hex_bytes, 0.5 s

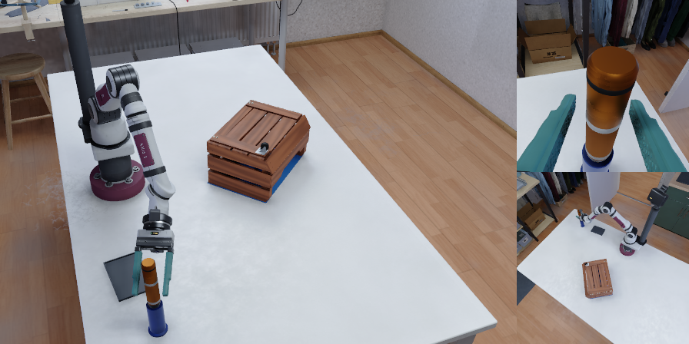R -225 981 835, -1 48 -88, -100 0 1, 56. Camera 1144, 1 61 79, 100 -2 0

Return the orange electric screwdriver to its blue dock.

7F97FE5F18008008004D1
